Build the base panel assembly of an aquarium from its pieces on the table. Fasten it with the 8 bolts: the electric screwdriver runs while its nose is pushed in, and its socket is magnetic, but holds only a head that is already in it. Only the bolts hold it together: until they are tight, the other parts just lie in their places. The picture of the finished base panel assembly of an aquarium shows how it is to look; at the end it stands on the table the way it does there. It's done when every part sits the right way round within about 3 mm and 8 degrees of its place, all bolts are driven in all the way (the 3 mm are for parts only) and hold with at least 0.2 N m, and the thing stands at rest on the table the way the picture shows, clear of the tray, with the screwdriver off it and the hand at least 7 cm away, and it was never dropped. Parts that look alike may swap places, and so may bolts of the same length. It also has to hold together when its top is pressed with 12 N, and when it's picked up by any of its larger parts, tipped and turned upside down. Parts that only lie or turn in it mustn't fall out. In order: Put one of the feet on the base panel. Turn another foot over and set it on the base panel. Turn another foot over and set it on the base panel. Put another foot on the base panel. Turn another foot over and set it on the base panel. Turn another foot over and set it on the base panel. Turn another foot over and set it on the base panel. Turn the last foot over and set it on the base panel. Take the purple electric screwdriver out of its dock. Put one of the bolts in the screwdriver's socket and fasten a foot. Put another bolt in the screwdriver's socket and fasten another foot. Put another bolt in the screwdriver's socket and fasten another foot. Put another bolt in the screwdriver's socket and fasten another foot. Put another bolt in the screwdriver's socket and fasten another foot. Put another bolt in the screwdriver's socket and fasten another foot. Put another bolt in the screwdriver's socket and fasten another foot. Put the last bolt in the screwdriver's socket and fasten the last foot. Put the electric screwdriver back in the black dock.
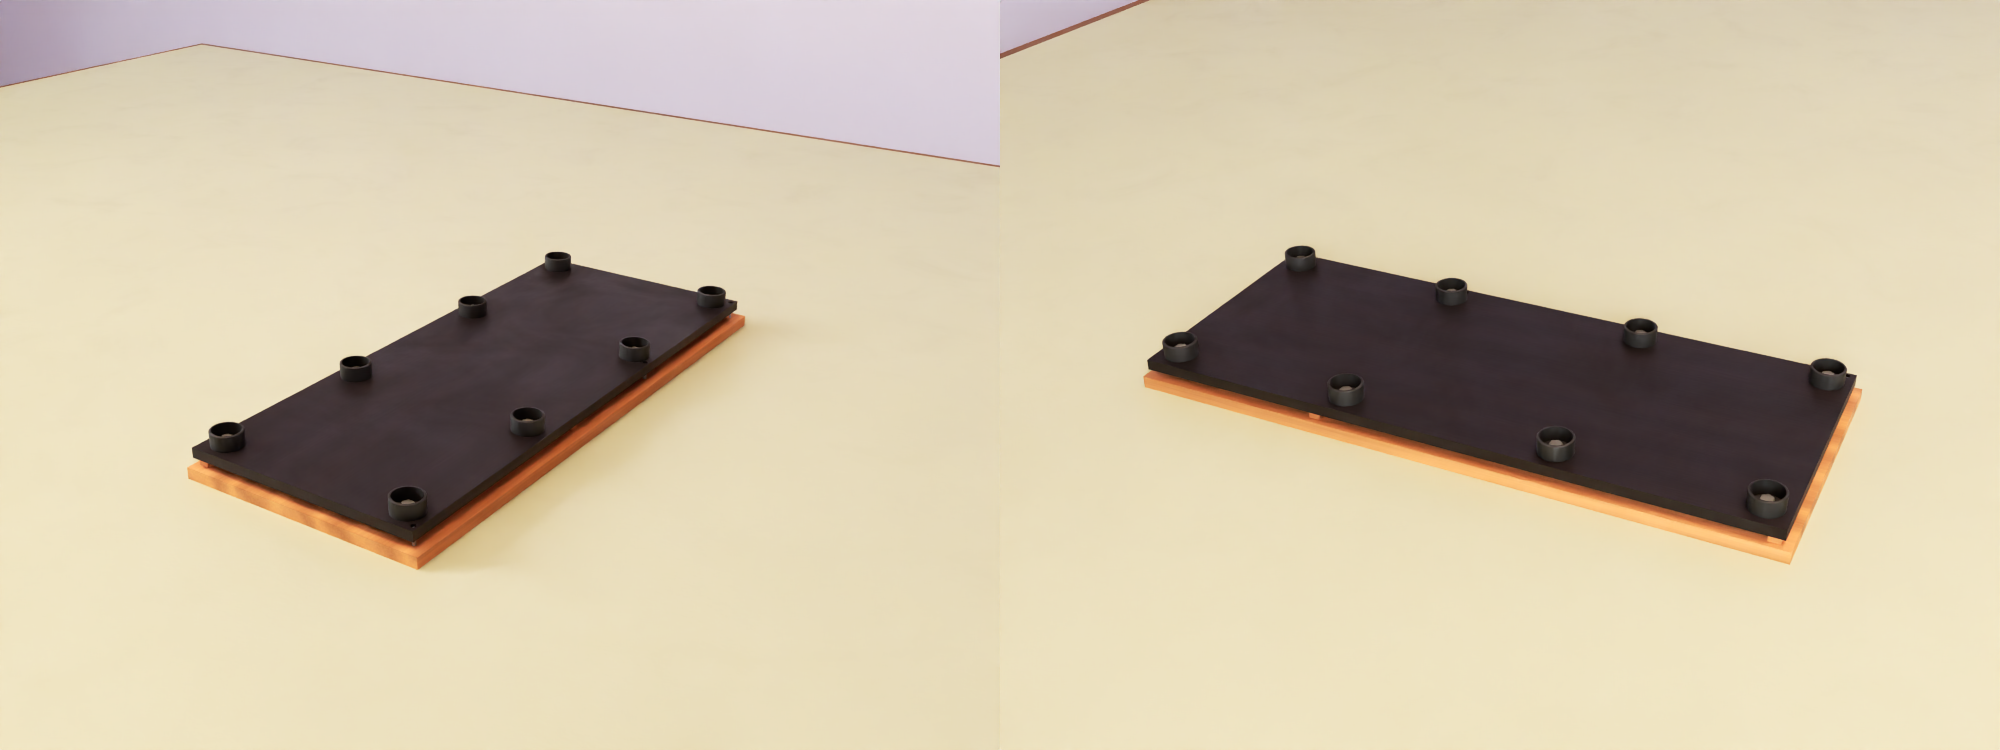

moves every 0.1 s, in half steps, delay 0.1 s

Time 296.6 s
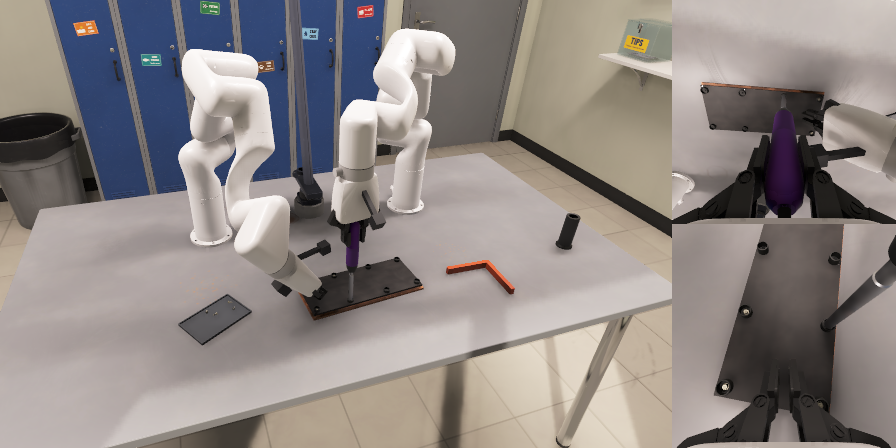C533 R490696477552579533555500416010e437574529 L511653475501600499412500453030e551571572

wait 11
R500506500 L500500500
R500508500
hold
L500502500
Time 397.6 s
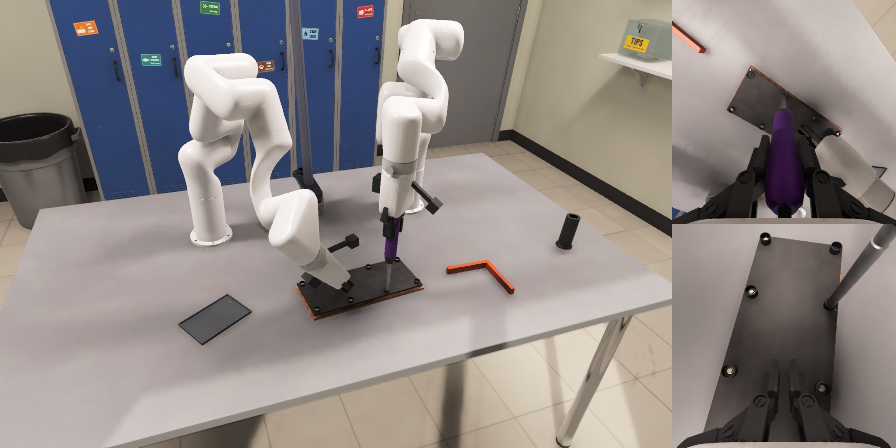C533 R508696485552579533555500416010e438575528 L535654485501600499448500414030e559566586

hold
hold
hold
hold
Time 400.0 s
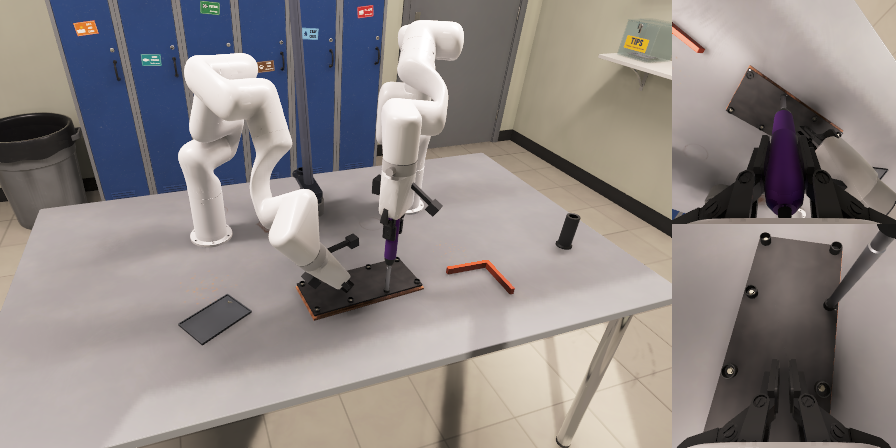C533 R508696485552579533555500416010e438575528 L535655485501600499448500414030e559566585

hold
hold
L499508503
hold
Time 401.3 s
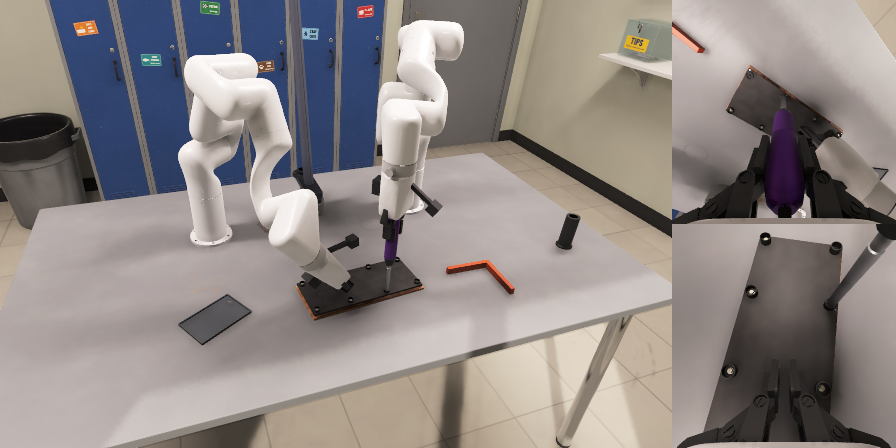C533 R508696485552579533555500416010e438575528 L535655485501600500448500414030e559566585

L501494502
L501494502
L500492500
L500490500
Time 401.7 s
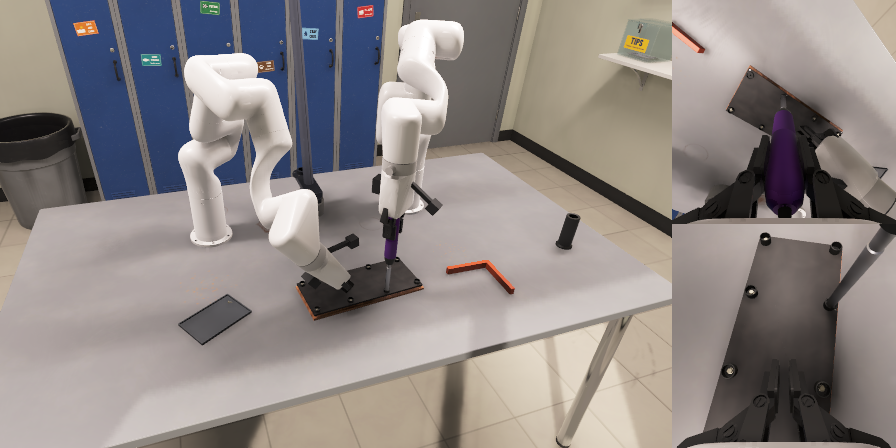C533 R508696485552579534555500416010e438575528 L536654485501600499448499414030e559566586

L499482498
L500476500
L500468500
L500462500
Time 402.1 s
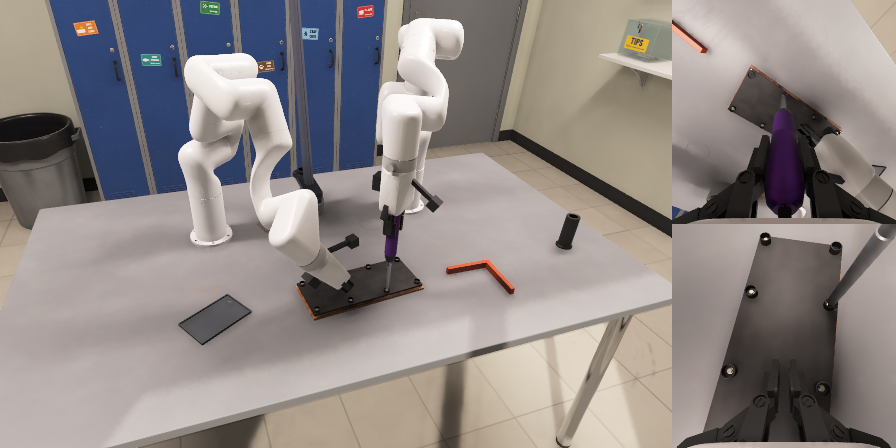C533 R508696485552579534555500416010e438575528 L535652485501600499448500414030e559566586

L499466498
hold
L498494501
hold
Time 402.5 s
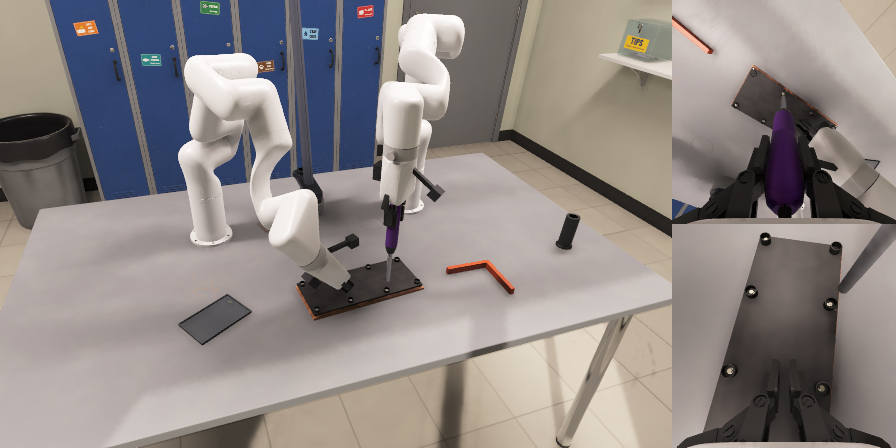C533 R508696485552579534555500416010e438575528 L535646485501600499448500414030e559565588

L500498500
hold
hold
hold
L500498500
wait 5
R498502501
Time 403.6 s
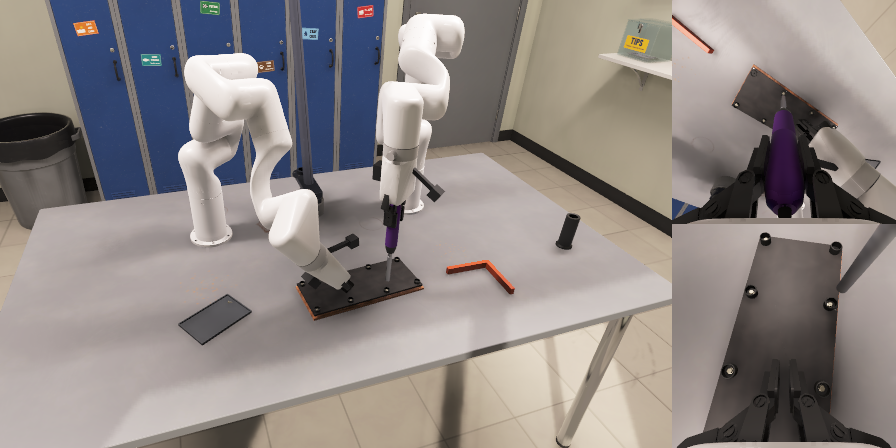C533 R508696485552579534555500416010e438575528 L535646485501600499448500414030e559565588

R497494502500500500504
R484484500500502500500
R469476495498502501500
R442478488498504504496
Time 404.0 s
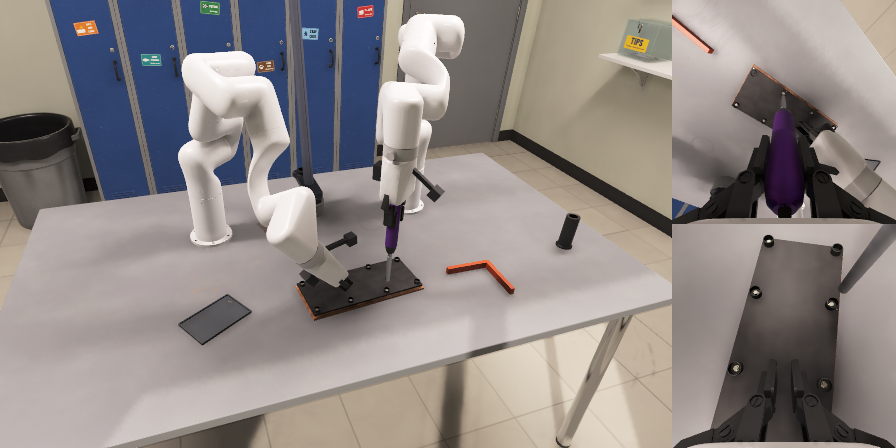C533 R505694485552579533554500416014e437574529 L535646485501600499448500414030e559565588

R421486488498504504500
R403494485498506504500
R397498486499506505500
R394500485499508505500
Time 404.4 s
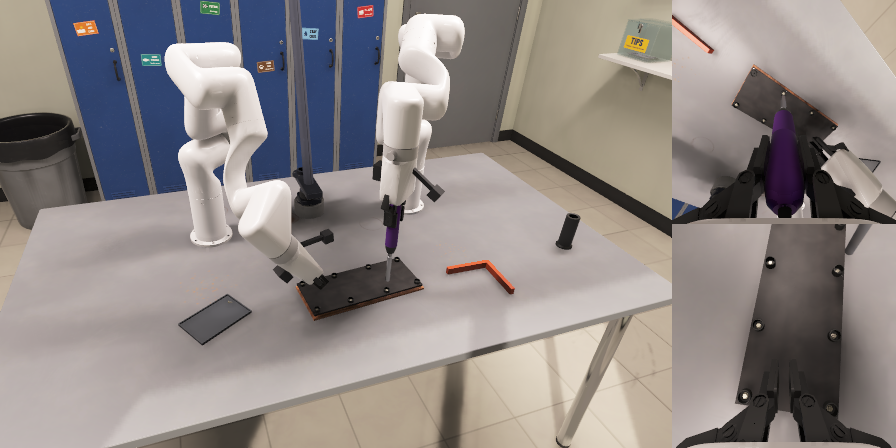C533 R488691482551581530551500414011e427569532 L535646485501600499448500414030e559565588

R393500484497508506500
R392500482497506506500
R395498483499506505500
R393500484499506505500
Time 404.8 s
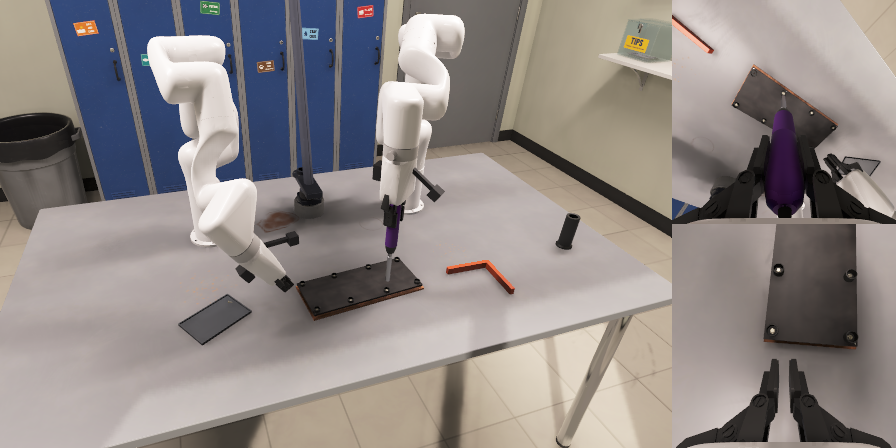C533 R466691479549584525546499411011e418566535 L535646485501600499448500414030e559565588

R392502486499506505500
R399502485499506505500
R407506487499506505500
R427514490498506504500
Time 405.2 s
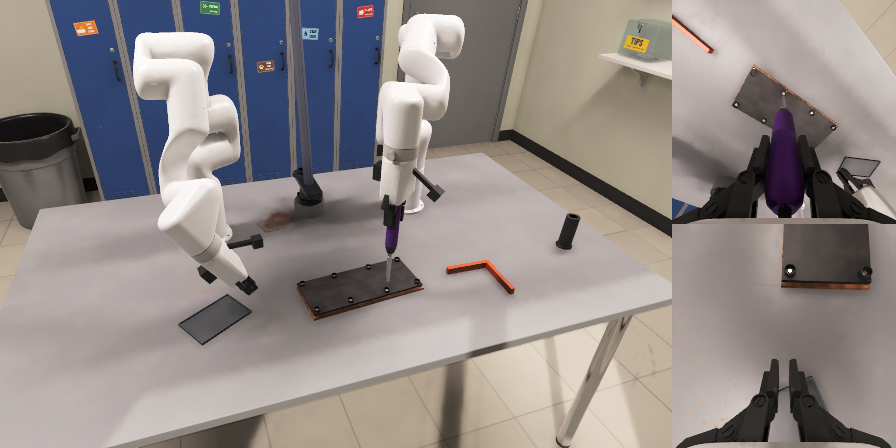C533 R445691476547585522542500409011e410565537 L535646485501600499448500414030e559565588

R448520494498504504500
R470522497
R488520495
R499514498
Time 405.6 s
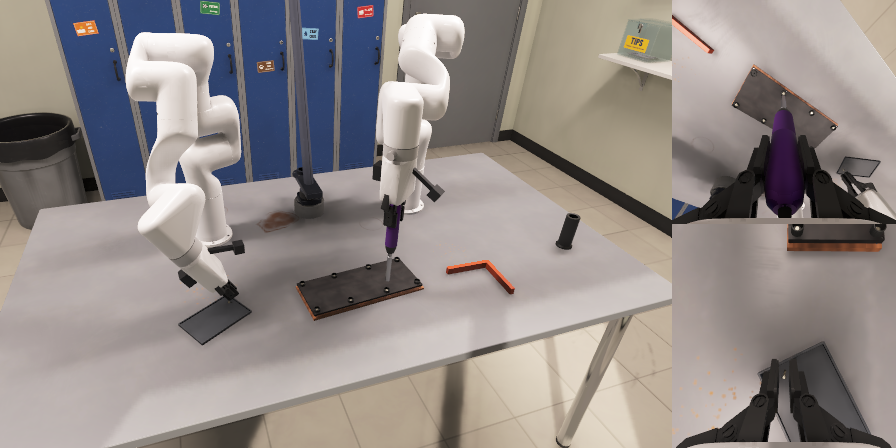C533 R435695475546587519540499408011e410565535 L535646485501600499448500414030e559565588

hold
R500500500
hold
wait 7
R500504500
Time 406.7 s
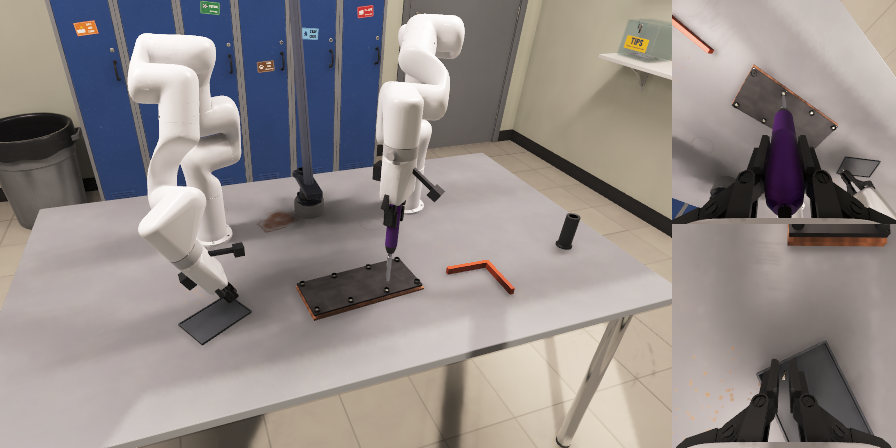C533 R435696475546587519540499408011e411566533 L535646485501600499448500414030e559565588

R500508500
R500510500
R500510500
hold
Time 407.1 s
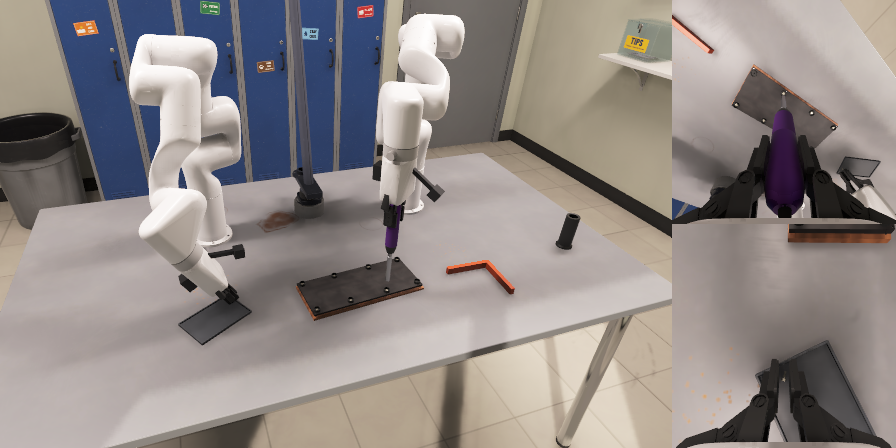C533 R435698475546587519540499408011e412566532 L535646485501600499448500414030e559565588

hold
hold
R500500500500500500489
hold
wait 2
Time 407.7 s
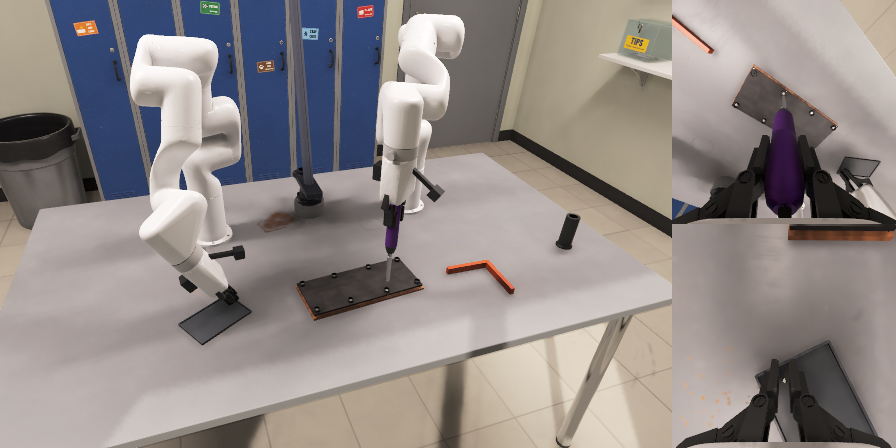C533 R435699475546587519540499408010e413567532 L535646485501600499448500414030e559565588

hold
hold
hold
hold
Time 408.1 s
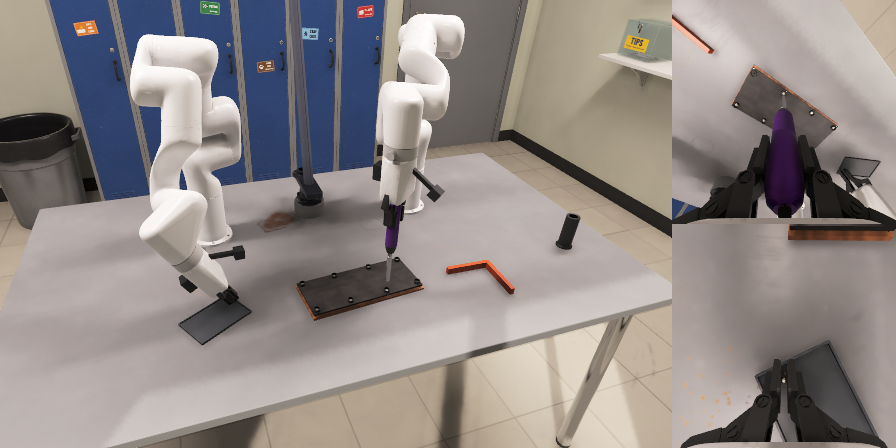C533 R435699475546587519540499408006e413567532 L535646485501600499448500414030e559565588

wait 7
R500498500
R499494498
R495490496
R490490494
R488492491
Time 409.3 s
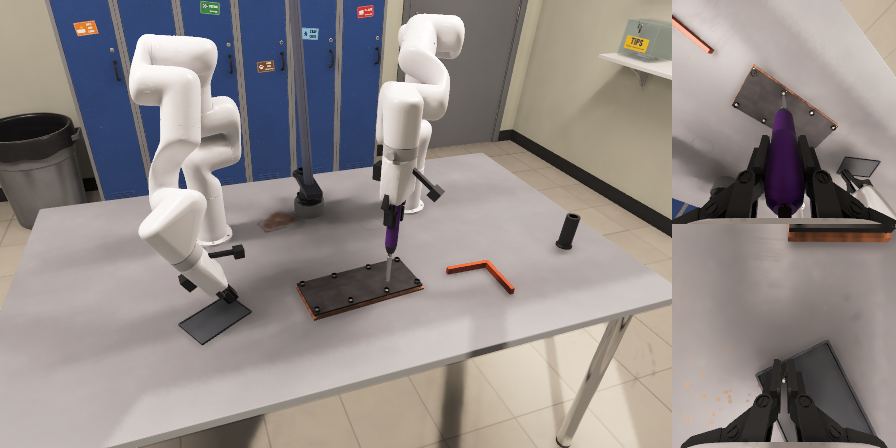C533 R435698475546587519540499408006e412566532 L535646485501600499448500414030e559565588

R488498491
R490506492
R494510497
R499510498
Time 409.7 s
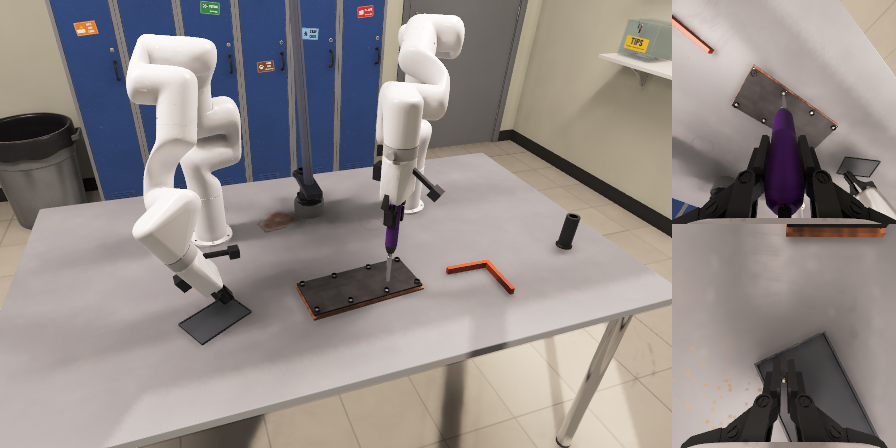C533 R432697473546587519540499408006e412567531 L535646485501600499448500414030e559565588

R502506499500500500514
R500504500500500500505
R500500500
hold
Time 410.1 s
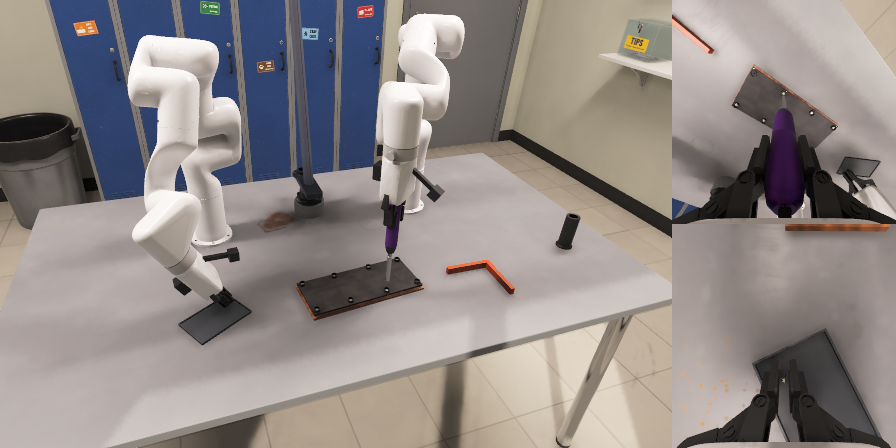C533 R432699473546587519540499408014e413567530 L535646485501600499448500414030e559565588

hold
hold
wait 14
R500498500
R500492500498498501500
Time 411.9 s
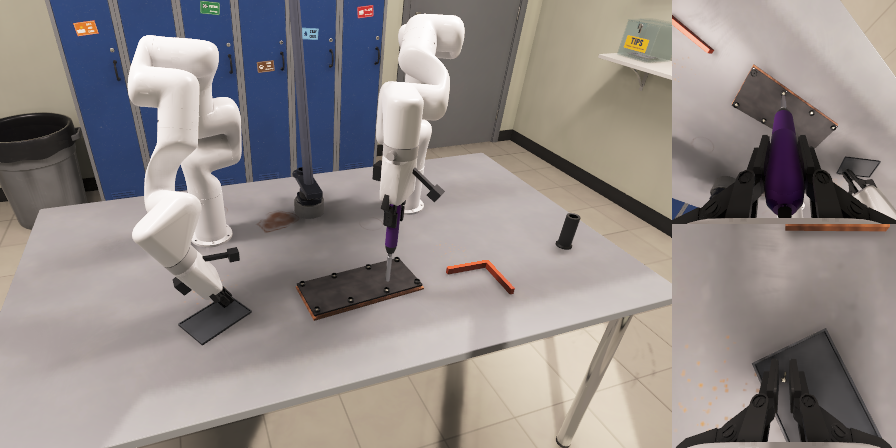C533 R432698473546587519540499408011e413567530 L535646485501600499448500414030e559565588

R500486500496492500500
R500480500492486498500
R500478500488480495500
R502476499485474495500
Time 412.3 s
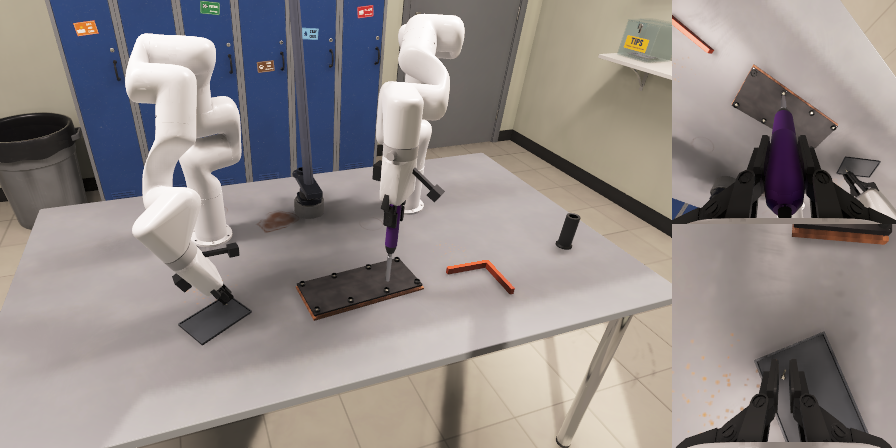C533 R432695473545587519546495411011e411566533 L535646485501600499448500414030e559565588

R500478500483468494500
R501482502483466494500
R501484502481466495500
R502486499481468495500
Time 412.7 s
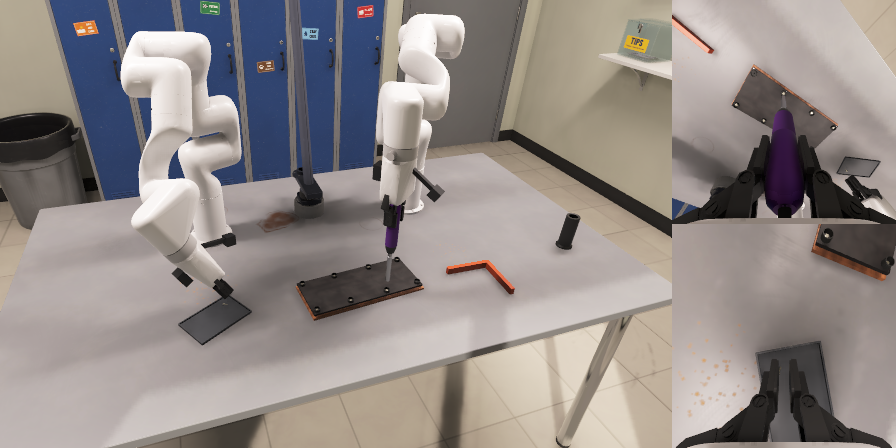C533 R432691473545588518564483425011e407565537 L535646485501600499448500414030e559565588

R502488499483468494500
R503490501484466496500
R502490499482466497500
R502492499482466497500
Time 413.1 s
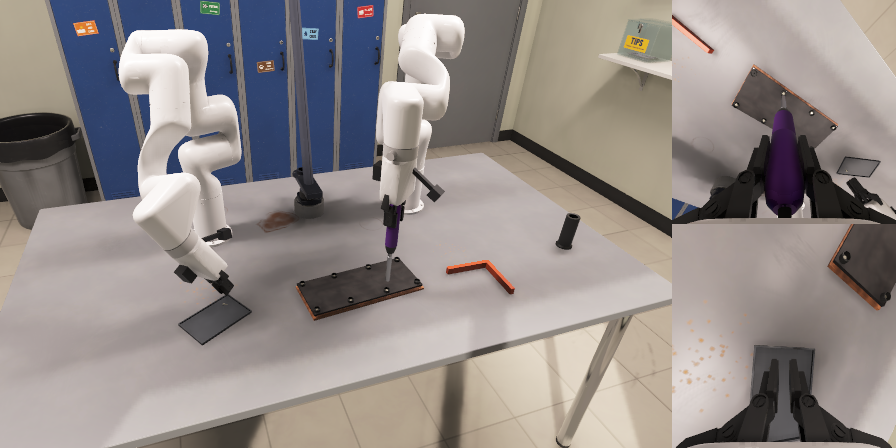C533 R432689473543588517579471446011e405564541 L535646485501600499448500414030e559565588

R503492501483466494500
R503492501483466494500
R500492500484468496500
R502494499482468497500
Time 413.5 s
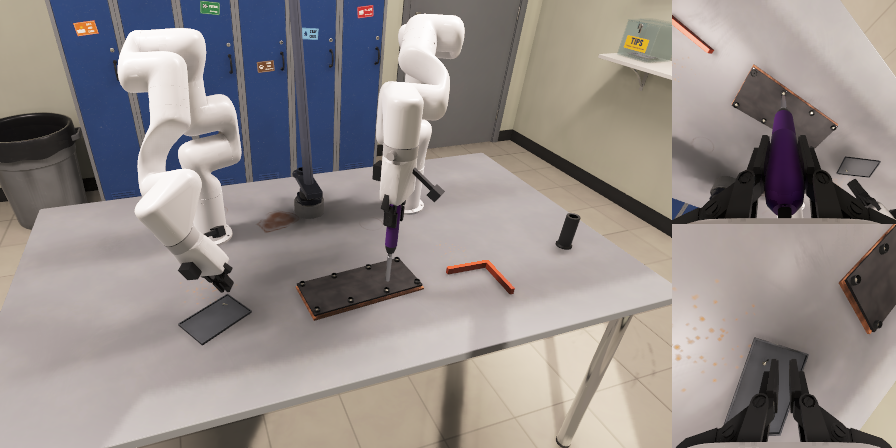C533 R433687473543589516588463471011e403564543 L535646485501600499448500414030e559565588

R502494499482466497500
R501496502484466496500e485500506
R500494500484466496500
R500496500484466496500
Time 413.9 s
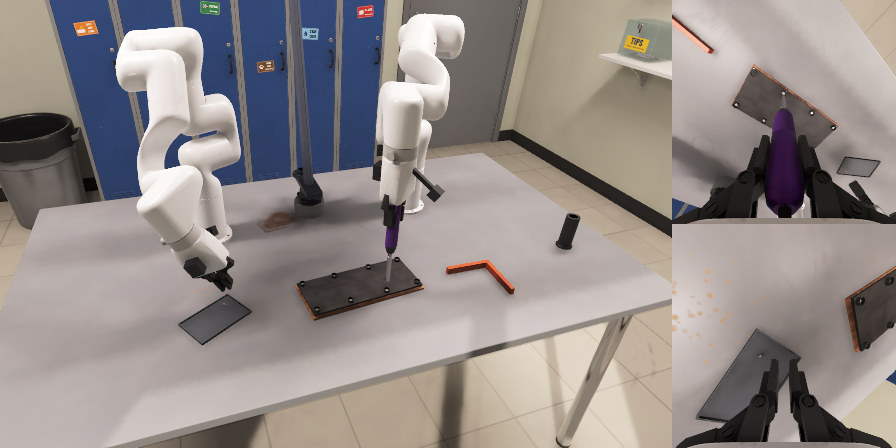C533 R433686473542590515591458498011e401564545 L535646485501600499448500414030e559565588

R502496499482466497500
R500498500482466497500
R501498502484466496500
R500498500484466496500
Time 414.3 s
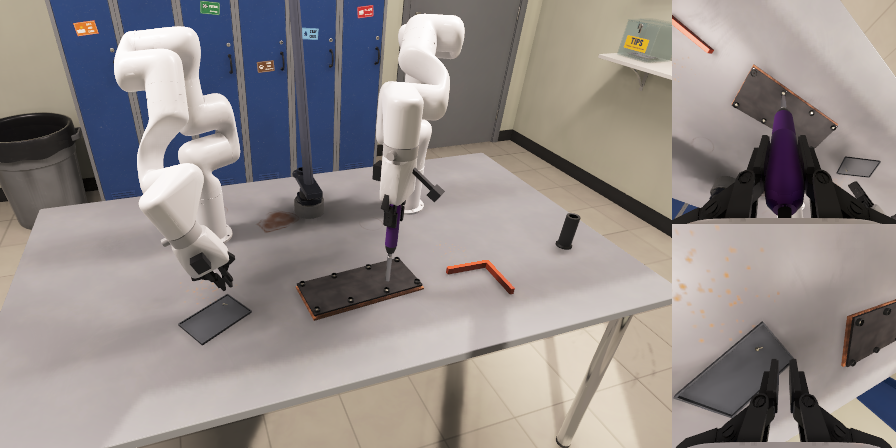C533 R433685473540591513587458526011e399564546 L535646485501600499448500414030e559565588

R500498500485466497500
R502498499483466498500
R502498499482466497500
R501500502484466496500
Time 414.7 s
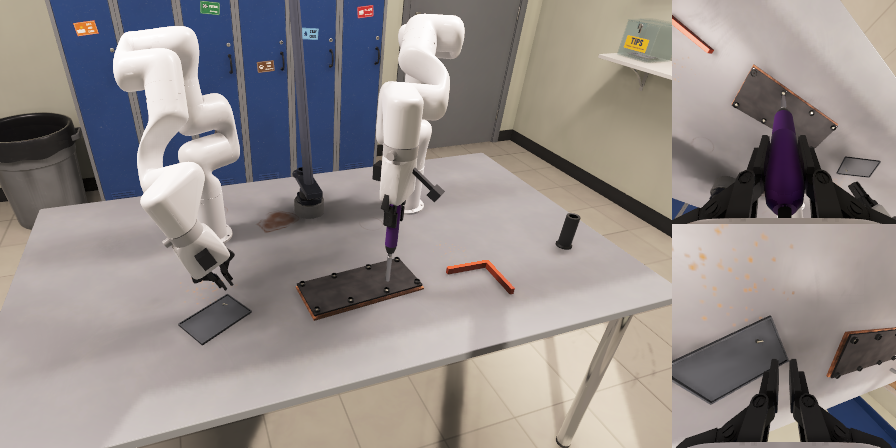C533 R433685472539591512576461551011e398564547 L535646485501600499448500414030e559565588

R501502502485466497500
R503502501483466498500
R500502500483466498500
R499502498485466497500
